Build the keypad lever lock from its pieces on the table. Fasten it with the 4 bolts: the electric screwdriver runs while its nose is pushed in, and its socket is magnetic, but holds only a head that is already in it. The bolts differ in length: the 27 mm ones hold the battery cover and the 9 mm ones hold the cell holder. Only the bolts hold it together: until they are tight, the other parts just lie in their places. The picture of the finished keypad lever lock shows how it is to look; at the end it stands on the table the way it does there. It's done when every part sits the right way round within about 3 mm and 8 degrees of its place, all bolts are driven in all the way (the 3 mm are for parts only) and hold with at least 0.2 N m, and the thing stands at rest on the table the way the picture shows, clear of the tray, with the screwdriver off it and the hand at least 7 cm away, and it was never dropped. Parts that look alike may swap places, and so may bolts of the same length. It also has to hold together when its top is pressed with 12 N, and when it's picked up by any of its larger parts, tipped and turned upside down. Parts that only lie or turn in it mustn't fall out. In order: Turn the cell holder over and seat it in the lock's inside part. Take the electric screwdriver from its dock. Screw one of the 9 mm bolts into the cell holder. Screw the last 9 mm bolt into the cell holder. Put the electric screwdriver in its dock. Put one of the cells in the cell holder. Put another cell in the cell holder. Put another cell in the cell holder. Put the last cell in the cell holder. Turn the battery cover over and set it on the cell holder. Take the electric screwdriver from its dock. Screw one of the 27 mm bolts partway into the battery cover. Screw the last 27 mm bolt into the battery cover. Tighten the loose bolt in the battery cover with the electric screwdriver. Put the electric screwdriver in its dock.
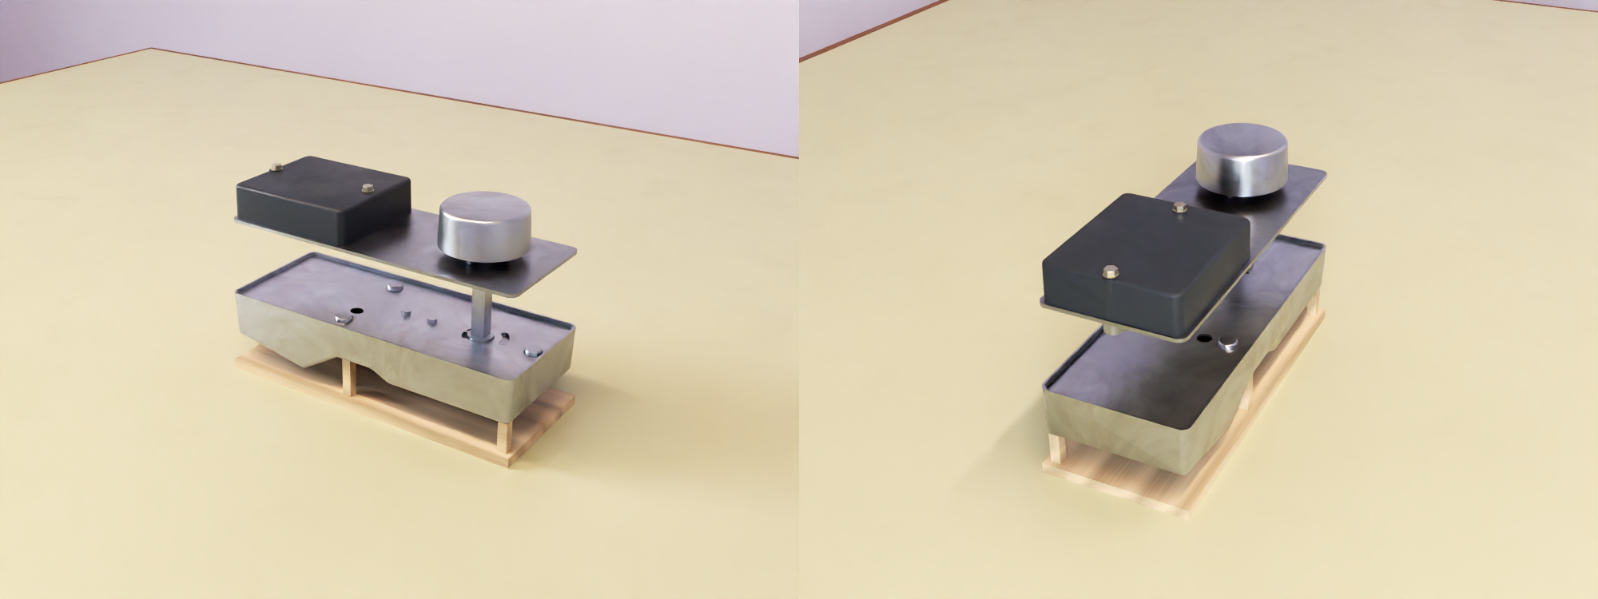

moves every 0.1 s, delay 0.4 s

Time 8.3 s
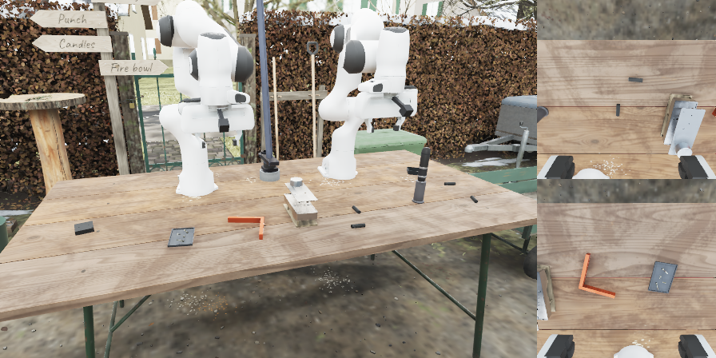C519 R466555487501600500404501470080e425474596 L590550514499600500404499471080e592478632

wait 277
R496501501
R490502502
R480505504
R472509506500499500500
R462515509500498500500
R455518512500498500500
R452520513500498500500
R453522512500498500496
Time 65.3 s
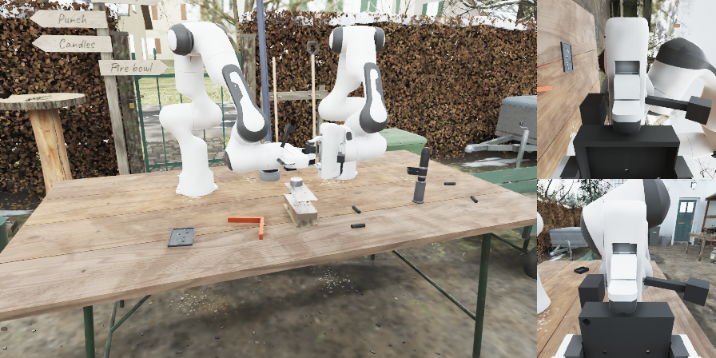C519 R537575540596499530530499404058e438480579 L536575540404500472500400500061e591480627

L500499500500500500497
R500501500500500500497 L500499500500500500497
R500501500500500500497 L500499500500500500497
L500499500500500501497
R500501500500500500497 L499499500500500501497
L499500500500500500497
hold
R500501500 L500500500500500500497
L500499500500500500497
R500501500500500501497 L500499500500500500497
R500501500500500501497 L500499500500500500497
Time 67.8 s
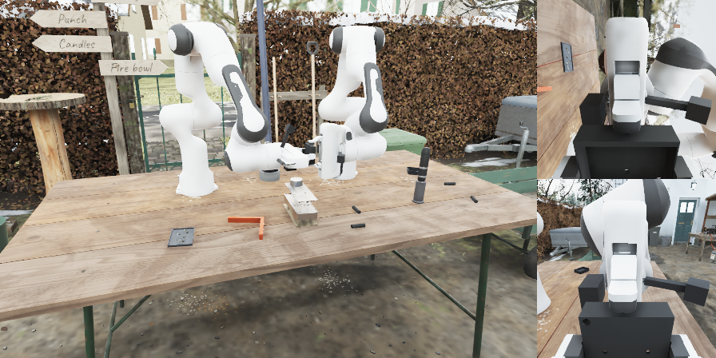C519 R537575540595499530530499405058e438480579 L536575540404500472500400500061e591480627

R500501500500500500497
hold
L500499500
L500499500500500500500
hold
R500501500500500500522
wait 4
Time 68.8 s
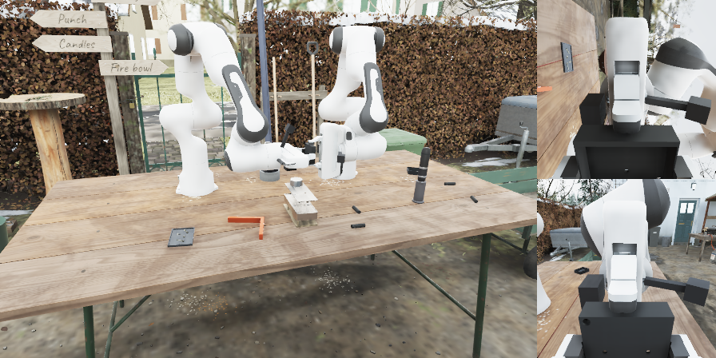C519 R537575540595499530530499405058e438480579 L536575540404500472500400500061e591480627

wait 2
R499500500
R497500499 L501500500
R493500497 L503500501
R487501496 L506501501
R480501495500500501500 L508504501500500498497
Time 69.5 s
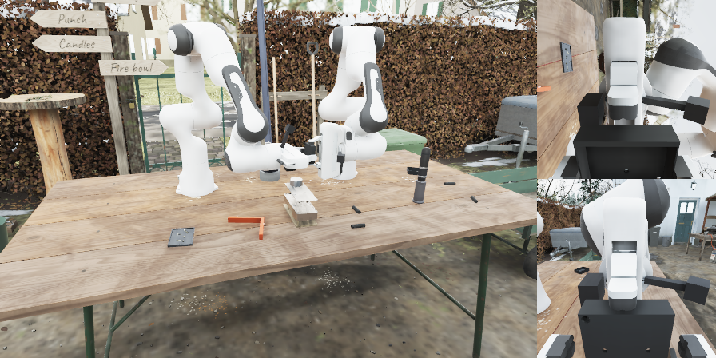C519 R537575540595499530530499405080e438480578 L535575540404499472500400500061e591480627

R473503492500500502500 L508508501501500495497
R466505489499500505500 L505511500503501490500
R461509487498500510500 L502515498504501484500
R458512484498500515500 L498517497505500478500
R456517482498500519500 L495519496506500473500
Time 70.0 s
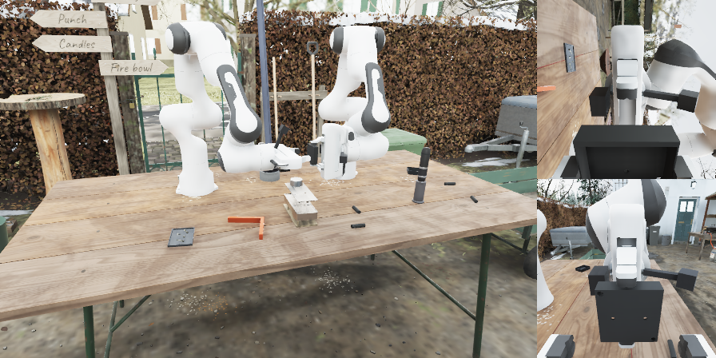C519 R528576537596501529529500404080e436479580 L539577540404503472497400500061e591479628

R456520481497501522500 L494518495507500470500
R456522482496501524497 L495517495507500469500
R455523483496501524500 L496516496507501469500
R454523483496502525500 L496516497507501469500
R454523482495502525497 L495516496507501469500
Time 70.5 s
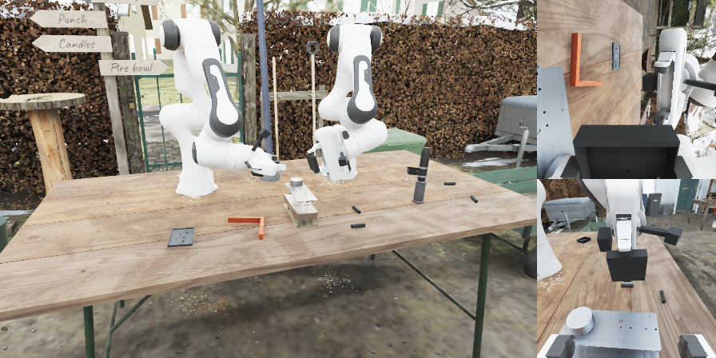C519 R508582530593524528528504404080e431477584 L538585539411538475463407492061e589478631

R454522481495502524500 L495515496507501470500
R454523482495503524497 L496515497506501471500e483505493
R455523484495503523500 L496514497506501472500
R456523485495503524497 L495515498507502474500e479508490
R455524485495503524500 L495517497506502476500
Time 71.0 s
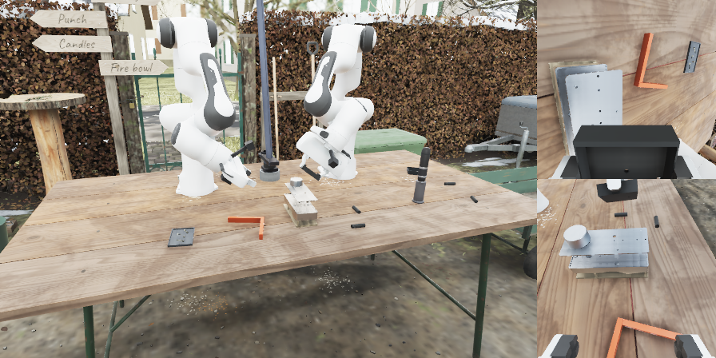C519 R481595520572565522522509403074e427475589 L536594537450585487417448481061e582479630

R454526483494503524497 L496517498504501481500
R452528483494504524500 L497516498503501486500
R452527484493504524497 L498512498502501493500
R452526485493503523500 L497510498501500497500
R458523486494503519497
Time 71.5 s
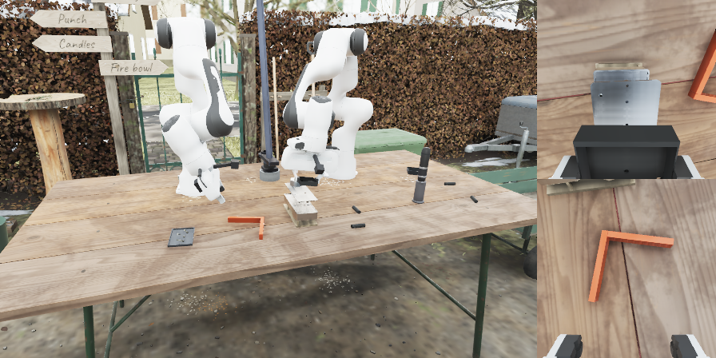C519 R457607512540591513513508401065e426476585 L534602535492600498402492480061e572484625

R466518487495503515500
R477512491497501510497
R486507494498500506500
R494503497498500503497
hold
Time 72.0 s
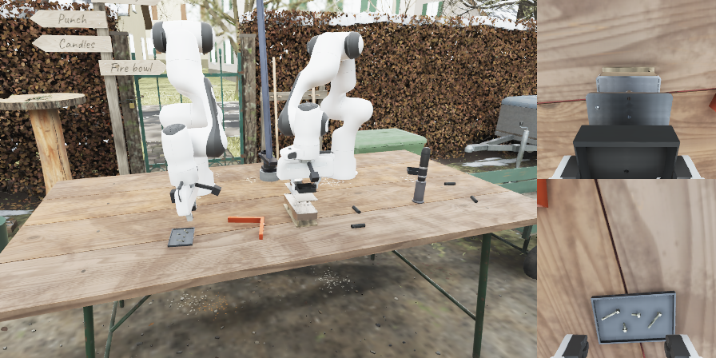C519 R434619504506600502504502400059e426480575 L533606534499600499402499480061e568486622

R500501500500500501497
hold
R500500500500500500497
hold
R500500500500500500497
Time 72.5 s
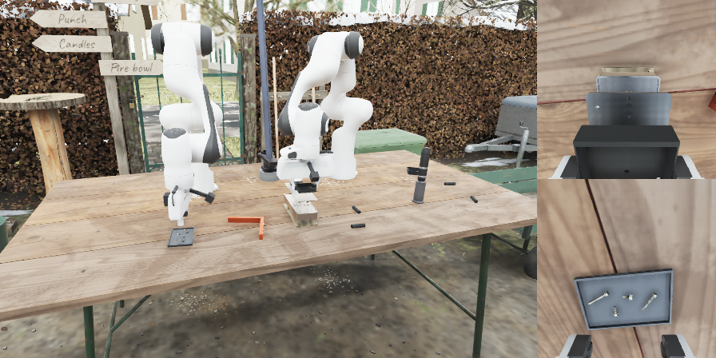C519 R430621503500600500504500400050e426481572 L533606534499600500402499480061e569486622

hold
R501500500500500500497
hold
R500500500500500500497
hold
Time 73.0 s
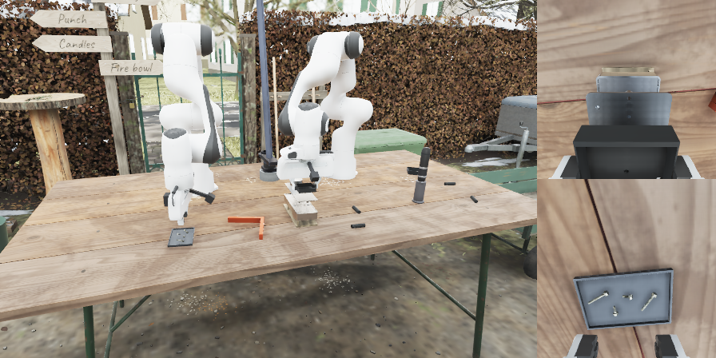C519 R430621503500600500504500400044e426481572 L533606534499600500402499480061e569486622

R500500500500500500497
hold
R500500500500500500497
hold
R500500500500500500497
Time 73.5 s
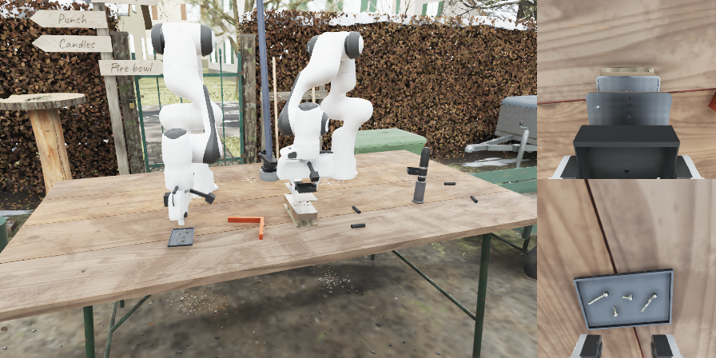C519 R430621503500600500504500400035e426481572 L533606534499600500402499480061e569486622

hold
R500500500500500500497
hold
R500500500500500500497
hold
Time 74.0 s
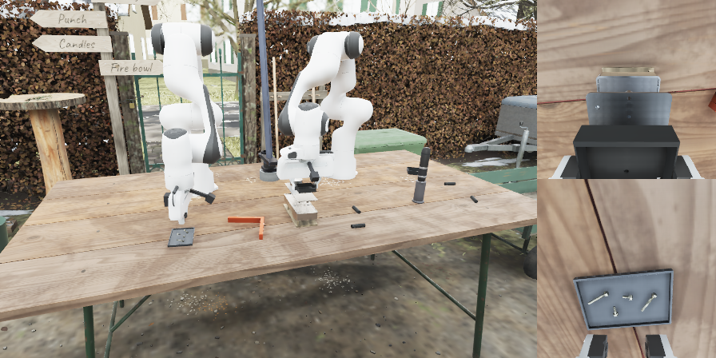C519 R430621503500600500504500400029e426481572 L533606534499600500402499480061e569486622

R500500500500500500497
hold
R500500500500500500497
hold
R500500500500500500497
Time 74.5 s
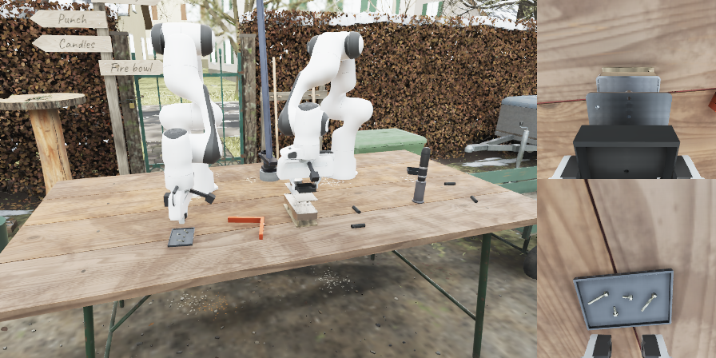C519 R430621503500600500504500400020e426481572 L533606534499600500402499480061e569486622

hold
hold
hold
hold
hold
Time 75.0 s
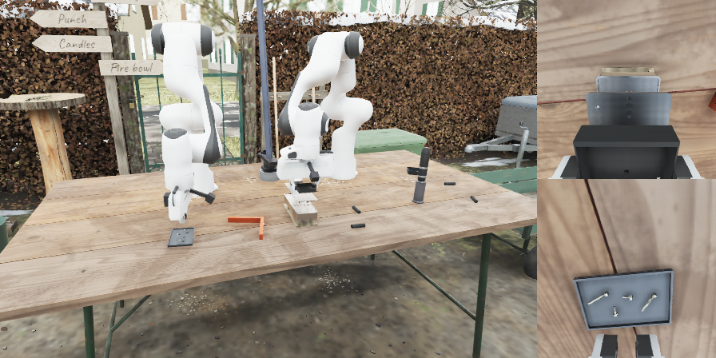C519 R430621503500600500504500400014e426481572 L533606534499600500402499480061e569486622

R500500500500500500503
hold
hold
R500500500500500500497
hold
R500500500500500500497
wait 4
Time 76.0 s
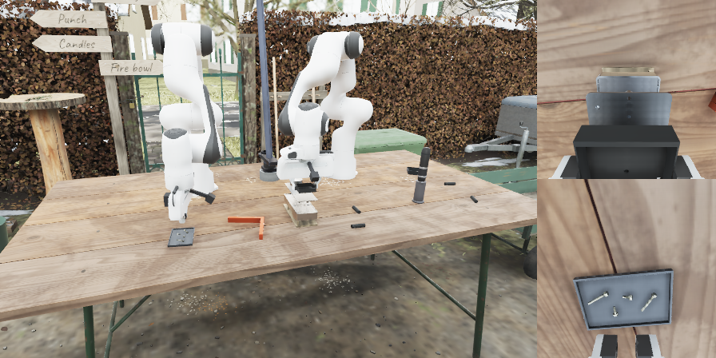C519 R430621503500600500504500400014e426481572 L533606534499600500402499480061e569486622

R500500500500500500503
hold
hold
R500500500500500500497
hold
R500500500500500500497
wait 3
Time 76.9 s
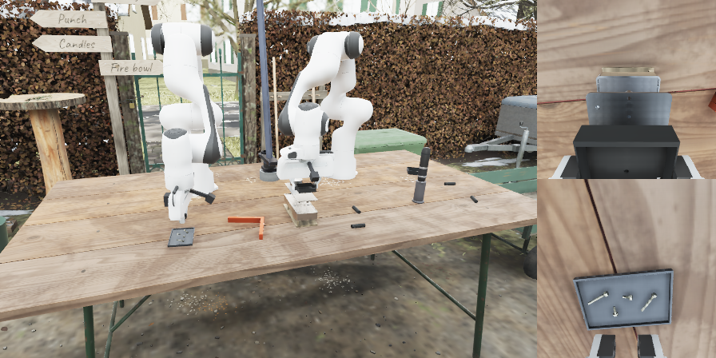C519 R430621503500600500504500400017e426481572 L533606534499600500402499480061e569486622

hold
R500500500500500500503
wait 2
R500500500500500500497
L500501500
R500500500500500500497 L499503498
L499505498
L500508499
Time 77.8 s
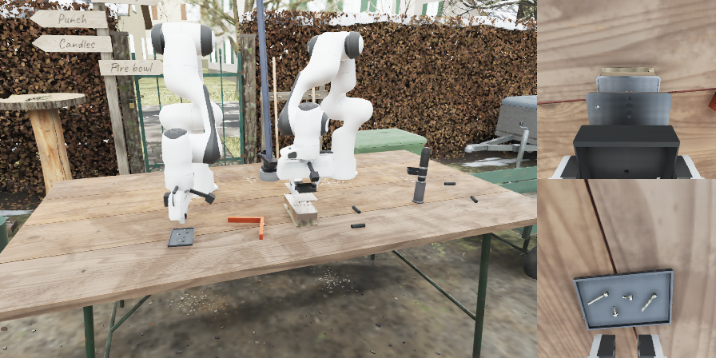C519 R430621503500600500504500400017e426481572 L533606534499600500402499480061e569486622

L500509500
L500509500
R500500500500500500503 L500507500
L500505501
R500500500500500500497 L500503500
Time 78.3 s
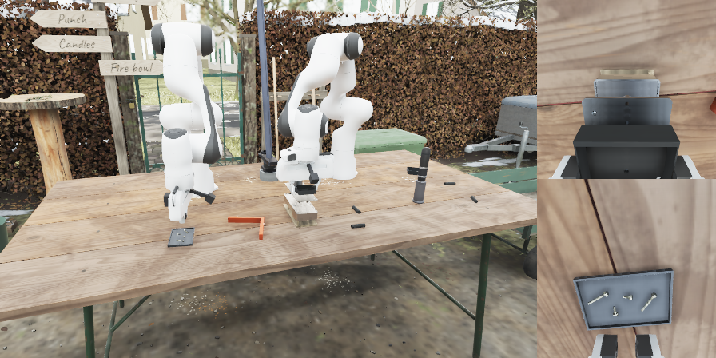C519 R430621503500600500504500400014e426481572 L533609534499600500402499480061e567488621

L500502499
R500500500500500500497 L500502498
hold
L500501499
L500500500
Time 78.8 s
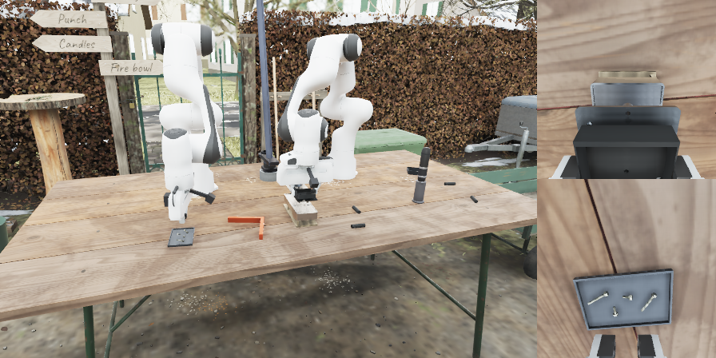C519 R430621503500600500504500400014e426481572 L533612534499600500402499480061e567489619

L500501501
R500500500500500500503
hold
hold
hold
R500500500500500500497
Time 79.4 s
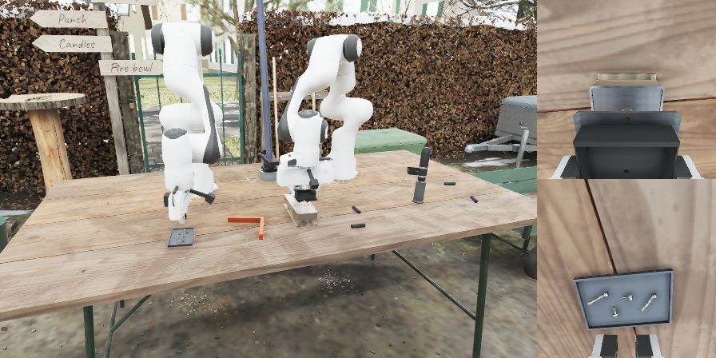C519 R430621503500600500504500400014e426481572 L533612533499600500402499480061e566489619

hold
R500500500500500500497
R500500500500500500497
hold
hold
hold
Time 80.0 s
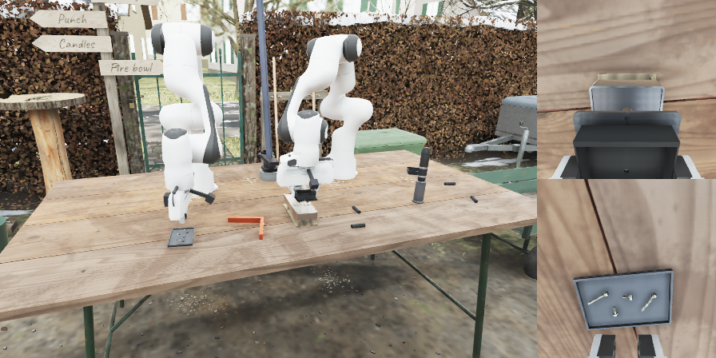C519 R430621503500600500504500400014e426481572 L533612533499600499402499480061e566489619

hold
R500500500500500500503
hold
hold
hold
R500500500500500500497
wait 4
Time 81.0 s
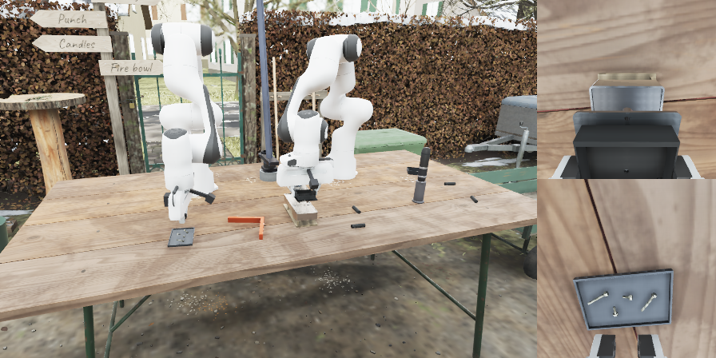C519 R430621503500600500504500400017e426481572 L533612533499600499402499480061e566489619

hold
R500500500500500500503
hold
R500500500500500500497
hold
R500500500500500500497
R500500500500500500496
hold
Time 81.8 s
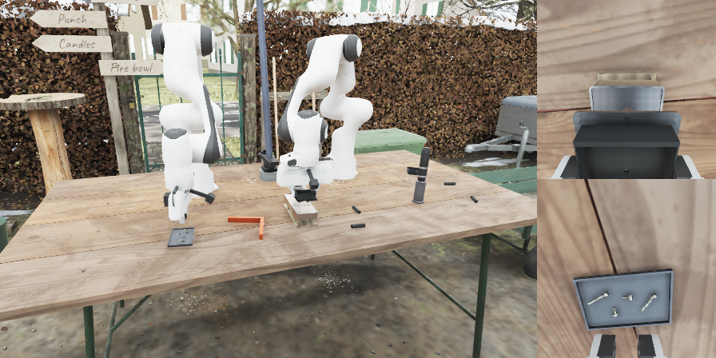C519 R430621503500600500504500400017e426481572 L533612533499600499402499480061e566489619

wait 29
L500500500500500500515
hold
hold
hold
hold
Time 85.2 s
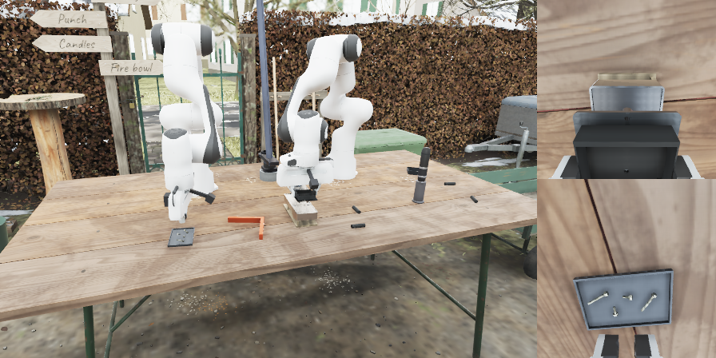C519 R430621503500600500504500400012e426481572 L533612533499600499402499480061e566489619

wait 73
L500498500
L500496500
L500490500
L501485500
L506480501
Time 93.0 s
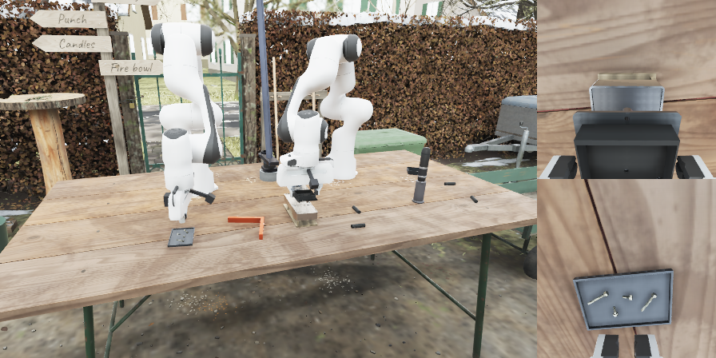C519 R430621503500600500504500400012e426481572 L533612533499600499402499480076e566489619

L513479503
L522478506500501500500
L531479511
L540481515
L546482516
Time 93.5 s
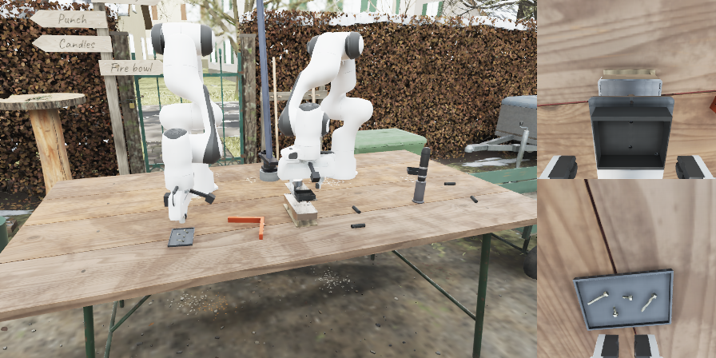C519 R430621503500600500504500400012e426481572 L535604534499600499402499480076e570485623

L549485517501501500500
L549487518501501500497
L548487519
L547485518501501500497
L546485517501501500497
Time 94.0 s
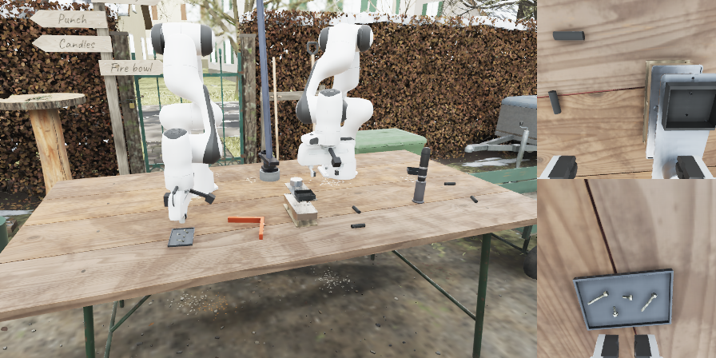C519 R430621503500600500504500400012e426481572 L557594541499600499402499482076e583477635

L546485517
L546485517500500499497
L546485516500501499500
L547485517500501499497e520501529
L548484519
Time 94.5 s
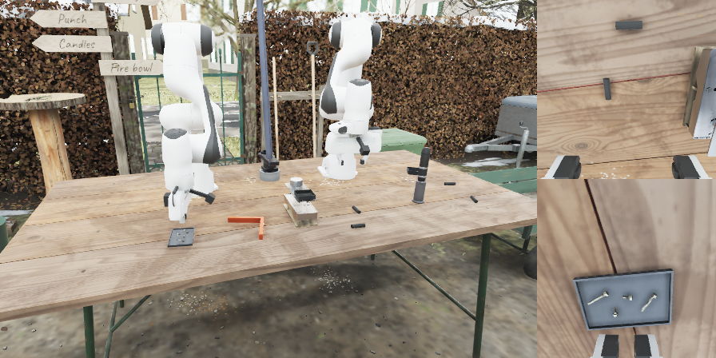C519 R430621503500600500504500400012e426481572 L579587550498600500401498484070e593474647

L549484520501500500496
L550486521501501500500
L550488520
L550490519
L549491518501500499500
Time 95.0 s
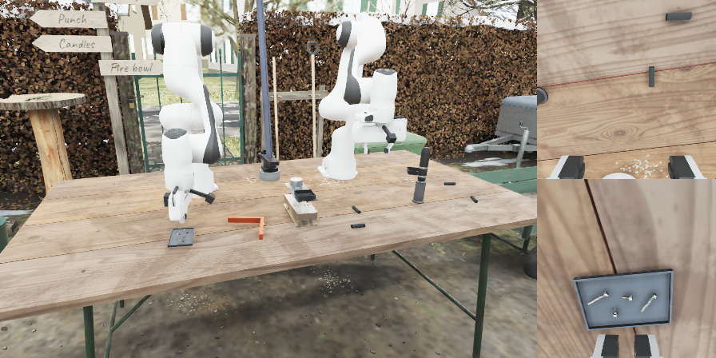C519 R430621503500600500504500400012e426481572 L607578560499600499401499485060e605474667

L548491519501501499500
L548492518e505504513
L549494516
L546496514500500500500
L539498513
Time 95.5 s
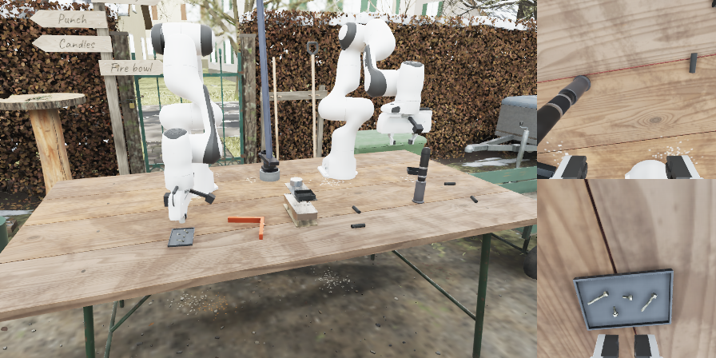C519 R430621503500600500504500400012e426481572 L633573571499600500401499487060e608476678

L530499510500500499500
L520501506
L512501503
hold
hold
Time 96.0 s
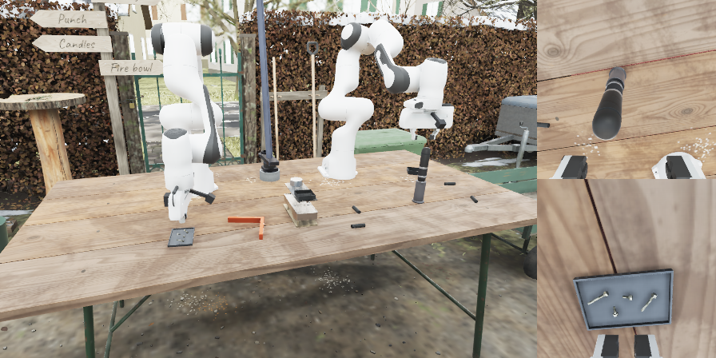C519 R430621503500600500504500400012e426481572 L653571578498600500401498488060e609477680

hold
hold
hold
hold
hold
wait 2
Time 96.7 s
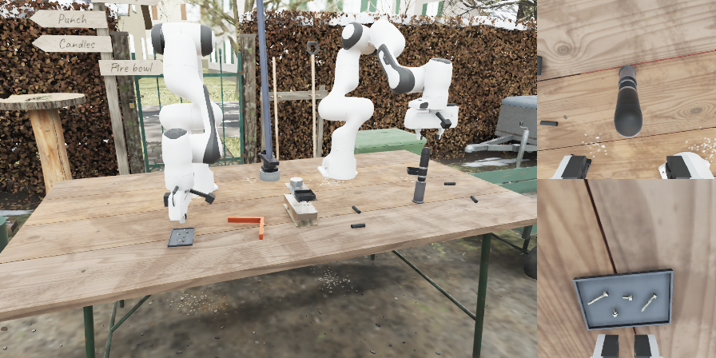C519 R430621503500600500504500400012e426481572 L657571579499600500401499488060e609477679

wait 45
L500501500
L500505500
L500511500
L499518501
L499524500
L499528500
L499529500
L500524499
L500517499
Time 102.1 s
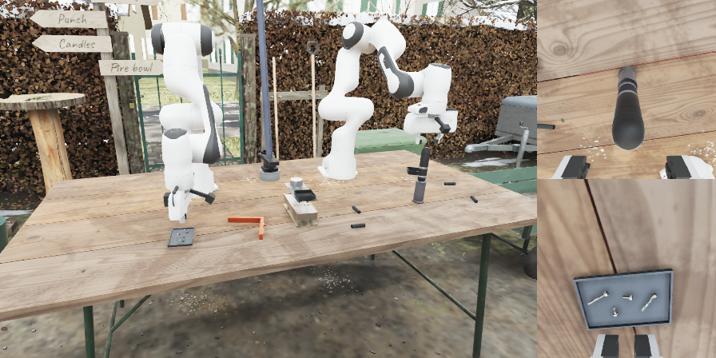C519 R430621503500600500504500400012e426481572 L657579579499600500401499488060e610476675

L501509500
L501505500
hold
hold
L500499500500500500460
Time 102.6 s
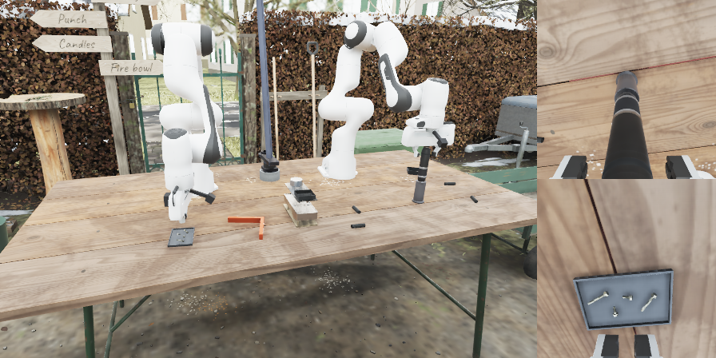C519 R430621503500600500504500400012e426481572 L657589579499600500401499488060e609475666

L500500500500500500460
L500500500500500500460
L500500500500500500460
L500500500500500500490
L500500500500500500490
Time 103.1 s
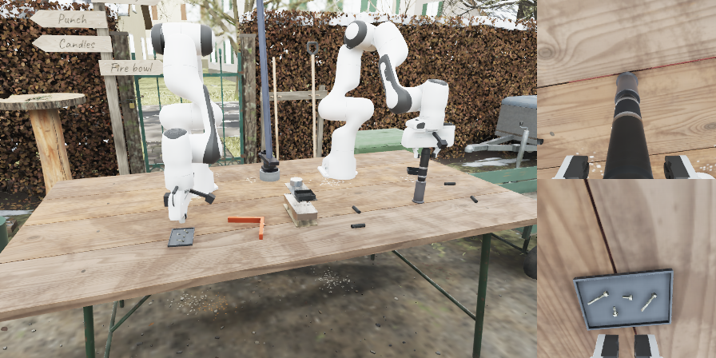C519 R430621503500600500504500400012e426481572 L657590579499600500401499488043e609475665

L500500500500500500490
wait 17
L500498500
L500494500
L499486500e503502515
L499476500
L499465500
L500456501
L496454500
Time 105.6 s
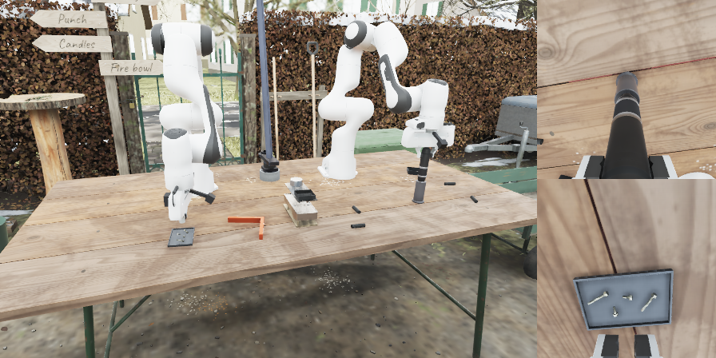C519 R430621503500600500504500400012e426481572 L657589579499600500401499488033e609475666

L491456498
L482464493499500502500
L473472489499500503500
L461480485498501504500e503504509
L452484482497501504500
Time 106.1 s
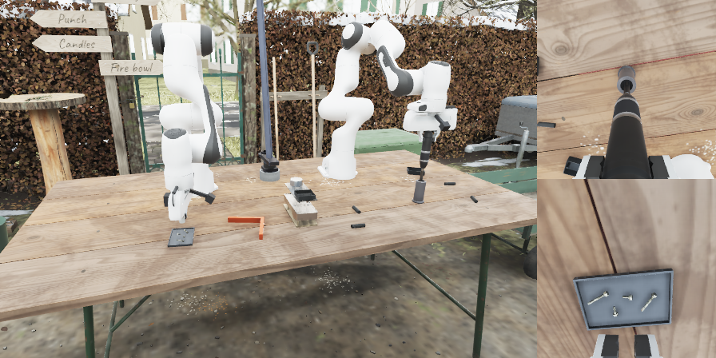C519 R430621503500600500504500400012e426481572 L656571579499600500401499488033e609477680

L449489481497500505500
L450494481497500506500
L451496481496500507500
L450494481496501506500e506500495
L449493481496501506500
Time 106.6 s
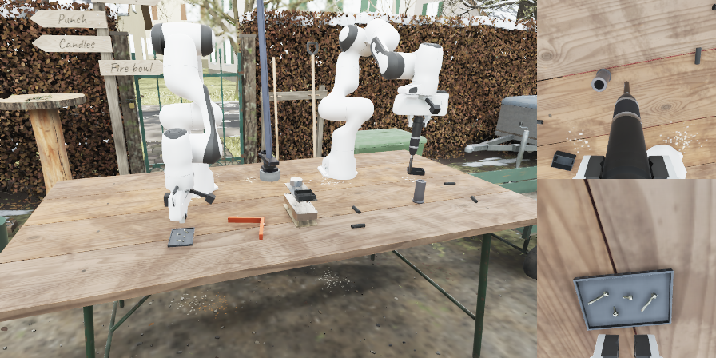C519 R430621503500600500504500400012e426481572 L637557572494600496401493488033e609479687

L447492482496500506500
L446493482496500506500
L445494481496500506500
L446495481497501506500
L446494481496501506500e500496482
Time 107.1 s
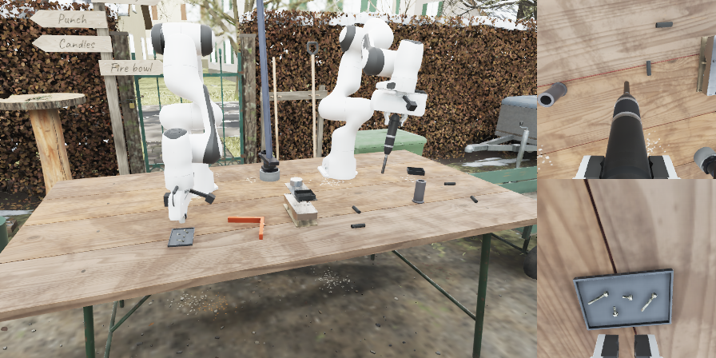C519 R430621503500600500504500400012e426481572 L611554562483598490402482489033e611478684

L446495481496500506500
L448496480496500506500
L448497480496500506500
L447498480496500506500
L446497481496500506500
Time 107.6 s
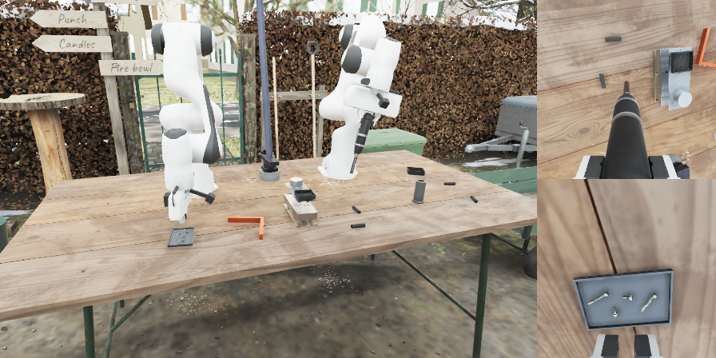C519 R430621503500600500504500400012e426481572 L582552553473595484405472491033e610476675

L447496481496500506500
L448496481495500506500
L448498482496500506500
L447500482496500506500
L446501482496500506500
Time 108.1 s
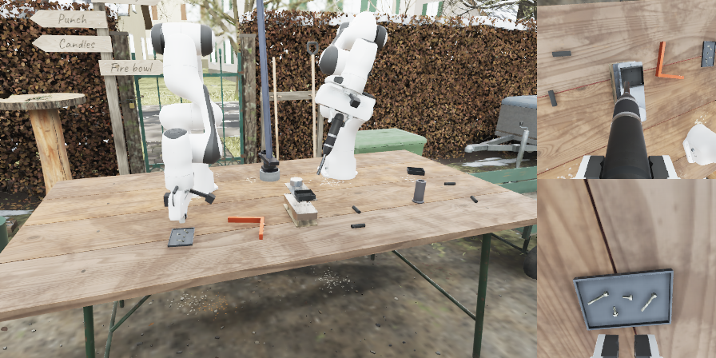C519 R430621503500600500504500400012e426481572 L554550543464591478408462492033e603473662

L450503483496500505500
L459504483496500504500
L470503487497500503500
L481502492
L490500496499500502500
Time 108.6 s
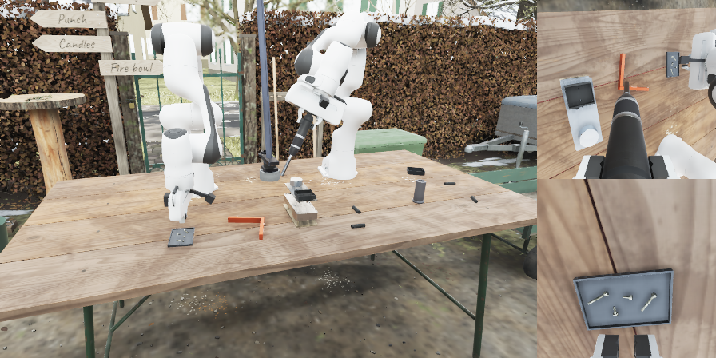C519 R430621503500600500504500400012e426481572 L529550534456586474412453495033e593473651

hold
L500499499
L500499500499500500500
hold
L500499500
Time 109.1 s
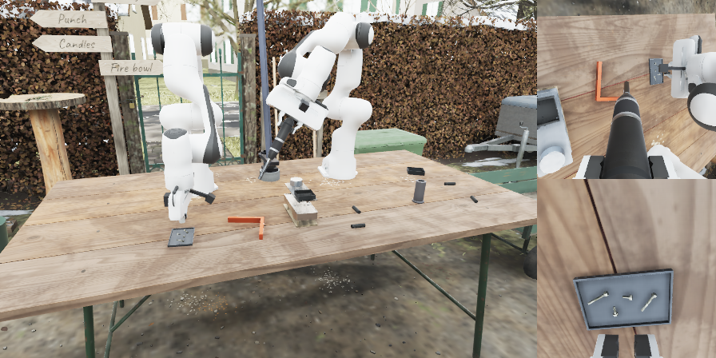C519 R430621503500600500504500400012e426481572 L514552529452583471414449496033e584475644

hold
hold
hold
hold
hold
hold
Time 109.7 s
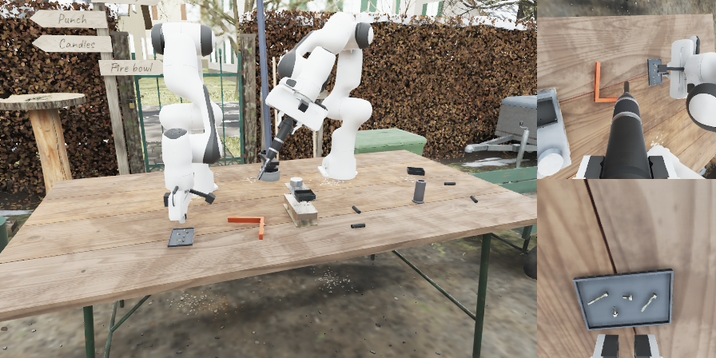C519 R430621503500600500504500400012e426481572 L514552529452583470414449497033e584475644

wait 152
R500500501500499500500
R500502502500496500500
R500503503500491500500
R500505504500484500500
R500506504500477500503
R500507504500470500500
R500507503500464500497
R500507503500461500500
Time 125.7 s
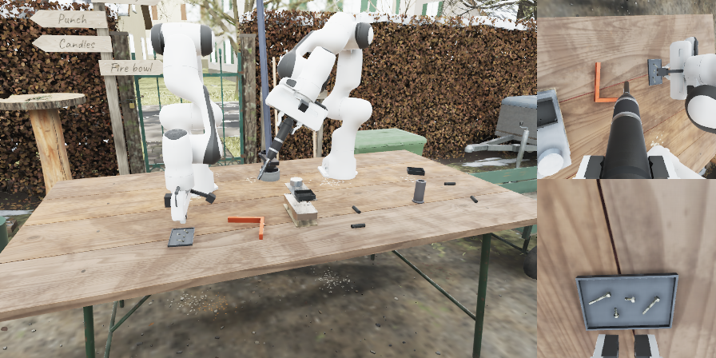C519 R430622504500600500518500402012e426481572 L514552529452583470414449497033e584475644

R500507503500461500497
R501507503500462500500
R501507504500465500497
R501507505501470499497
R500506504501478499497
